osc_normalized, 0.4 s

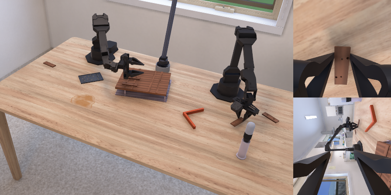R 392 19 223, -27 96 0, 0 0 -100, 48. L 324 600 29, 2 -2 -100, 46 89 -1, 30. Camera 1721 614 1085, -74 -31 -59, -42 91 4

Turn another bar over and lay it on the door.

[0.000, 0.000, 0.000, 0.000, 0.000, 0.000, -0.47, 0.258, -0.308, 0.213, -0.358, -0.104, 0.068, 0.40]
